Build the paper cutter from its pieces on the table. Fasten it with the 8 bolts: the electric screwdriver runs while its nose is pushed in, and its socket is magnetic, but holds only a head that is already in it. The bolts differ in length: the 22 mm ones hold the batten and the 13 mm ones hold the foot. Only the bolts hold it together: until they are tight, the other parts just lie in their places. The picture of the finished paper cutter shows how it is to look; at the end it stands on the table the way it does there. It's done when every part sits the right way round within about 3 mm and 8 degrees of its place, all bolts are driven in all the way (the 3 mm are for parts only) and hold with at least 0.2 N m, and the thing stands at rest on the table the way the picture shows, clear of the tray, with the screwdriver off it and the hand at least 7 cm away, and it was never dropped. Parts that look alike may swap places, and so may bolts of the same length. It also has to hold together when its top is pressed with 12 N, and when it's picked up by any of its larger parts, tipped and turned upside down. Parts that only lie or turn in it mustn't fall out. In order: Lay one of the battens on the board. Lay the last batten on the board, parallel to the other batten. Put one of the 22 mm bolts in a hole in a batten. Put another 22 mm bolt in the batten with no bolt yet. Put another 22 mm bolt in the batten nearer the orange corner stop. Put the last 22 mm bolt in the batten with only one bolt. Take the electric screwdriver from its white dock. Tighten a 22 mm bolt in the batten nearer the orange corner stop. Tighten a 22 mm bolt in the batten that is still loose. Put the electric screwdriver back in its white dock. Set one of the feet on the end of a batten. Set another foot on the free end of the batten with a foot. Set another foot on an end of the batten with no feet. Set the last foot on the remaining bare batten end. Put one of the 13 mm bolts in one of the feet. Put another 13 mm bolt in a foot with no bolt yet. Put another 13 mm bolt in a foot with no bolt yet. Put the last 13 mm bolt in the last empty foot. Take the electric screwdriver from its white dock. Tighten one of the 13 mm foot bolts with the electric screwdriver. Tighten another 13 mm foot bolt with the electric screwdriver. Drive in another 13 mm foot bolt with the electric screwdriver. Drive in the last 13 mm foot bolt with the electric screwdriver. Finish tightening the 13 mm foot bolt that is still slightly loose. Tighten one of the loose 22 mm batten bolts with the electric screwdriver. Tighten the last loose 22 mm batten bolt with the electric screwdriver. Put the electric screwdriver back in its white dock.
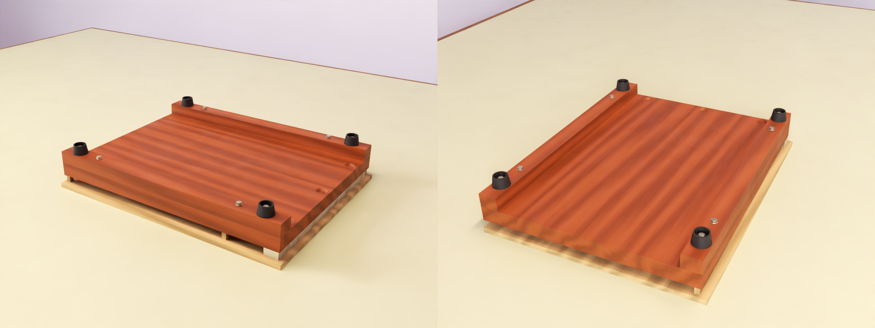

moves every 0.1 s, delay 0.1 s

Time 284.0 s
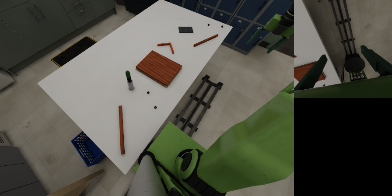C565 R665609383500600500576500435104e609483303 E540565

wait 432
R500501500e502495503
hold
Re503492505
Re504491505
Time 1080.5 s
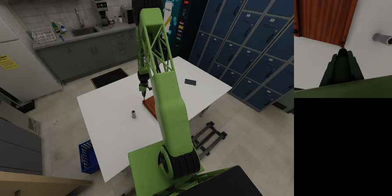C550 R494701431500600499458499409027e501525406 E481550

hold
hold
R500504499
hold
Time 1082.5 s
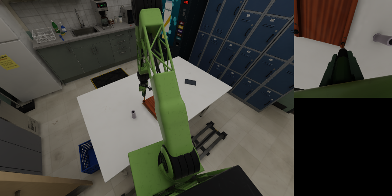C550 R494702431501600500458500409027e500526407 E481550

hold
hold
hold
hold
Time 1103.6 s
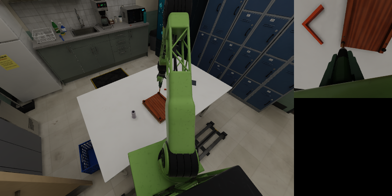C550 R538700462500600499450500413027e538531415 E481550

hold
hold
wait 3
R499500500
R499501500
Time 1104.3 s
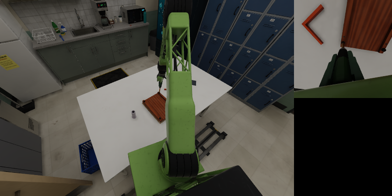C550 R538700462500600499450500413027e538531415 E481550

R499503500
R500505500
R500507500
hold
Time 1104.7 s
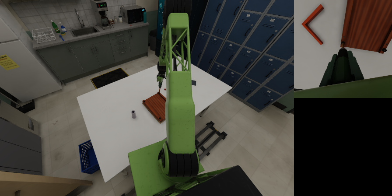C550 R538701463501600499450500413027e537532416 E481550

hold
hold
R500504500
hold
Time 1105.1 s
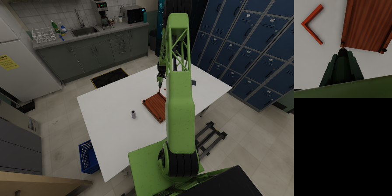C550 R538701463500600500450500413027e538532416 E481550

hold
hold
hold
hold
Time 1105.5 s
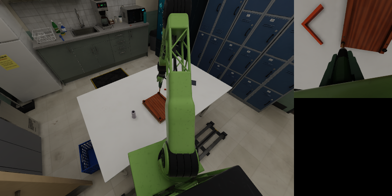C550 R538701463500600500450500413027e538532416 E481550

hold
hold
hold
hold
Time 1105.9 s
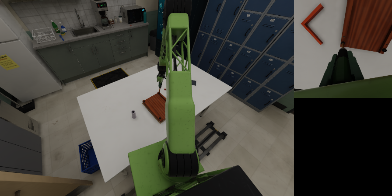C550 R538701463500600500450500413027e538532416 E481550

hold
hold
hold
hold
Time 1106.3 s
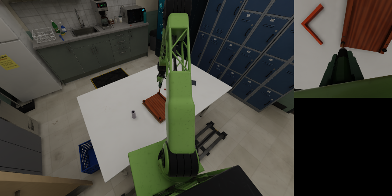C550 R538701463500600500450500413027e538532416 E481550

hold
hold
R500504499
hold
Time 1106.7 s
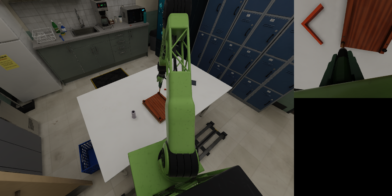C550 R538702463500600500450500413027e538532416 E481550

hold
R500504500
hold
hold
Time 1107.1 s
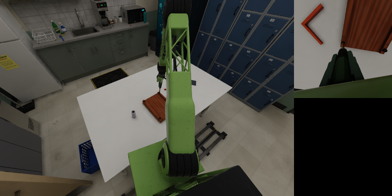C550 R538702463500600500450500413027e537533416 E481550

hold
hold
hold
hold
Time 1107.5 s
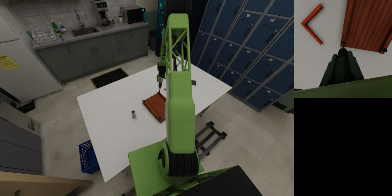C550 R538702463500600500450500413027e538533416 E481550

hold
R500504499
hold
R500504499
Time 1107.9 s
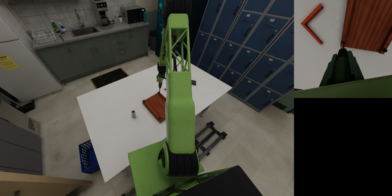C550 R538702463501600500450500413027e537533416 E481550

R501504500
hold
hold
R500504499
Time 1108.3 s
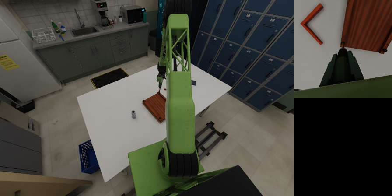C550 R538702463500600500450500413027e538533417 E481550

hold
hold
hold
hold
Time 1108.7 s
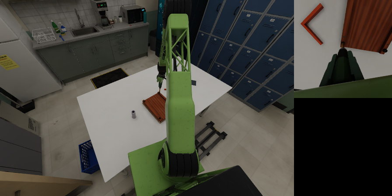C550 R538702463500600500450500413027e538533417 E481550

hold
hold
hold
hold
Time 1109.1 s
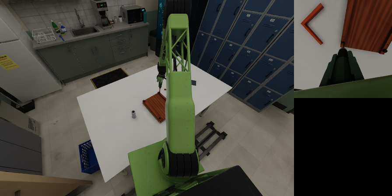C550 R538702463500600500450500413027e538533417 E481550

hold
hold
hold
hold
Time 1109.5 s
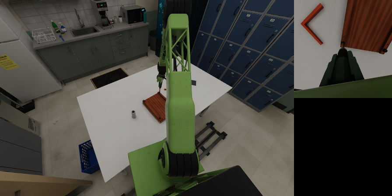C550 R538702463500600500450500413027e538533417 E481550

hold
hold
hold
hold
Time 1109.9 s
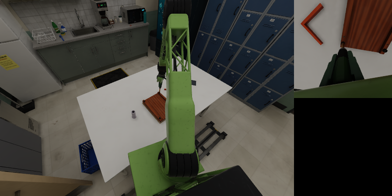C550 R538702463500600500450500413027e538533417 E481550

hold
hold
hold
hold
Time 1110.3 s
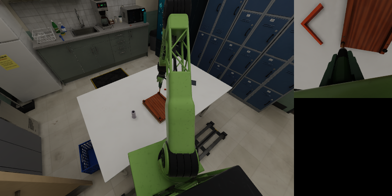C550 R538702463500600500450500413027e538533417 E481550

R500501499
R500498499
R500496499
R500493499
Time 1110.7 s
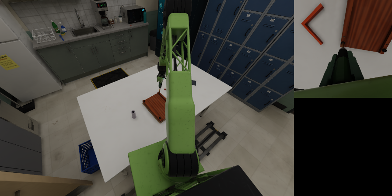C550 R538701463500600500450500413027e538532416 E481550

R500485499
R500480500
R500481500
R500483500
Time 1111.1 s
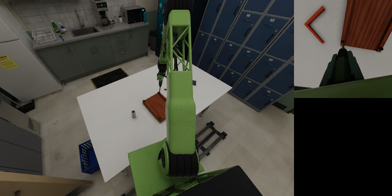C550 R538693462500600499450500413027e538527412 E481550

R500489500
R500496500
hold
hold
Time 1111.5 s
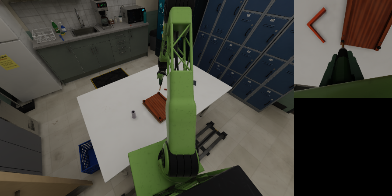C550 R538691462500600499450500413027e538525410 E481550

hold
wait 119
B500501499
B498507494
B496515485
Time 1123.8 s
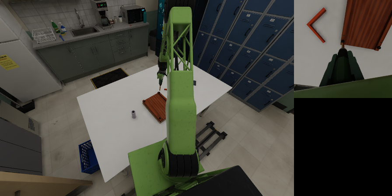C550 R538692462500600499450500413027e538525410 E481550

B494524476
B490533469
B487541462
B484547456
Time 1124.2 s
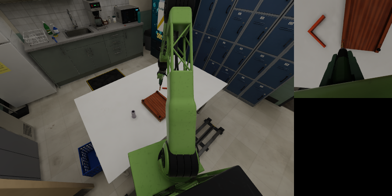C550 R538691463500600499450500413027e538525411 E481550

B480551450
R501499499 B476555446
B473558443
B470559441
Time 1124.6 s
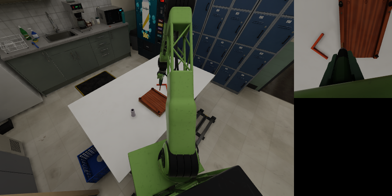C550 R539692462500600499450499413027e539525408 E481550

B466558440
B463555441
B463551444
B464547447
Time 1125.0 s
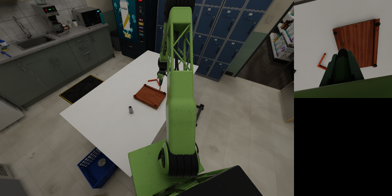C550 R539691462500600500450500413027e539525408 E481550

B464541451
B467534456
B472528463
B477522470
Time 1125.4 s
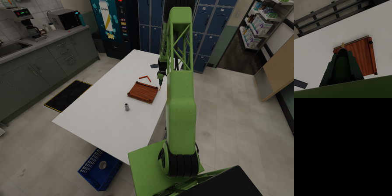C550 R539691462500600500450500413027e538525411 E481550

B482516478
B488509487
B495503495
hold
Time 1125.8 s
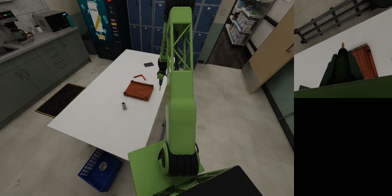C550 R538691462500600500450500413027e538525411 E481550

hold
hold
hold
hold
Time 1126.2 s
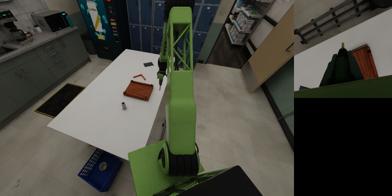C550 R539691462500600499450500413027e538525411 E481550

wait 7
R498498499
R493496497500499500500
R485493493501497500500
R473491487501494500500
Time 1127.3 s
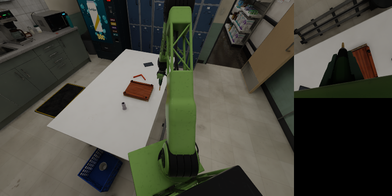C550 R536691461500600500451500413027e535523409 E481550

R463491482501492500500
R458493480500491500500
R457497479500491500500
R455502478500491500500
